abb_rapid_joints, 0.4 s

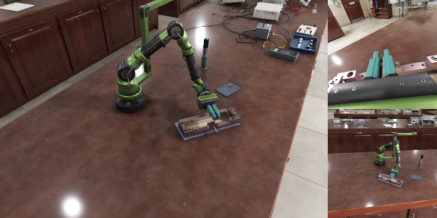R joints -41 48 -11 115 -122 81 -39, 475 53 841, 74 -65 -18, -66 -75 0, 11. Camera 727 -774 1572, -42 65 -63, 85 53 -2
MoveAbsJ [-41.5,48.0,-11.1,114.6,-121.7,80.5,-39.5], vmax, fine, tool0;
g_MoveTo 10.6;

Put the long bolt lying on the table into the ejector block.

MoveAbsJ [-41.5,48.6,-11.0,114.2,-121.7,80.6,-39.2], vmax, fine, tool0;
g_MoveTo 0.5;
